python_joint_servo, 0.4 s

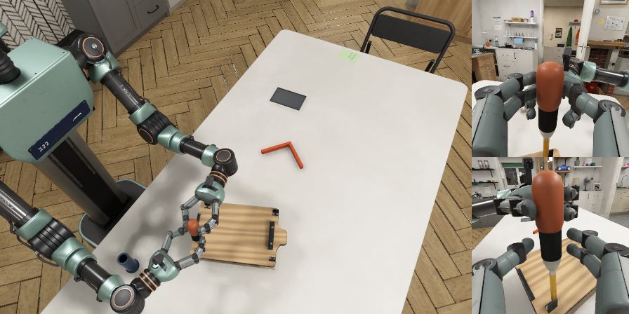R joints 36 5 61 90 -82 7, 647 -52 218, 19 98 -5, 98 -19 2, 42, tips 0 -30 145, 12 29 147, -12 29 147. L joints 38 -5 62 87 -78 10, 647 -39 264, 16 -99 5, -99 -16 0, 27, tips 0 21 144, 12 -23 146, -12 -23 146. Torso joints 671. Base. Camera 949 -234 1088, -32 46 -83, 86 51 -5
right.servo_j([0.633, 0.088, 1.065, 1.576, -1.430, 0.118])
right.gripper.move(0.042)
right.move_thumb(0.000, -0.030, 0.145)
right.move_index(0.012, 0.029, 0.147)
right.move_middle(-0.012, 0.029, 0.147)
left.servo_j([0.668, -0.092, 1.078, 1.517, -1.364, 0.168])
left.gripper.move(0.027)
left.move_thumb(0.000, 0.021, 0.144)
left.move_index(0.012, -0.023, 0.146)
left.move_middle(-0.012, -0.023, 0.146)
torso.move(0.671)
base.move(0.000, 0.000, 0.000)

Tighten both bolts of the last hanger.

right.servo_j([0.635, 0.086, 1.059, 1.576, -1.430, 0.113])
right.gripper.move(0.025)
right.move_thumb(0.000, -0.021, 0.146)
right.move_index(0.012, 0.019, 0.147)
right.move_middle(-0.012, 0.021, 0.147)
left.servo_j([0.677, -0.087, 1.062, 1.523, -1.374, 0.163])
left.gripper.move(0.012)
left.move_thumb(0.000, -0.009, 0.129)
left.move_index(0.012, 0.004, 0.135)
left.move_middle(-0.012, 0.004, 0.135)
